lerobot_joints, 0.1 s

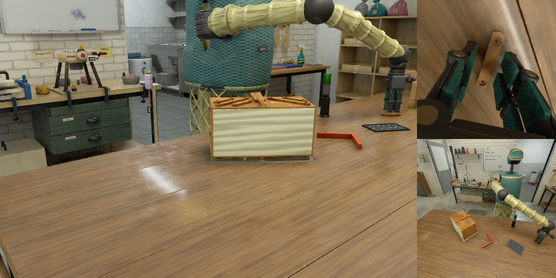R joints 98 -16 63 71 -71 -65 -150, 663 381 39, -1 0 -100, 78 -63 -1, 32. Torso joints 622. Base. Camera 1552 -1230 387, -79 54 -29, 56 83 -1
{"j1.pos": 97.9, "j2.pos": -15.8, "j3.pos": 62.6, "j4.pos": 70.9, "j5.pos": -71.5, "j6.pos": -65.3, "j7.pos": -150.2, "grip.pos": 28, "t1.pos": 622.4, "forward.pos": 0.0, "left.pos": 0.0, "turn_left.pos": 0.0}

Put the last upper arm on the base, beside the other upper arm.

{"j1.pos": 98.0, "j2.pos": -15.9, "j3.pos": 62.3, "j4.pos": 71.1, "j5.pos": -71.8, "j6.pos": -65.2, "j7.pos": -149.8, "grip.pos": 23, "t1.pos": 622.4, "forward.pos": 0.0, "left.pos": 0.0, "turn_left.pos": 0.0}
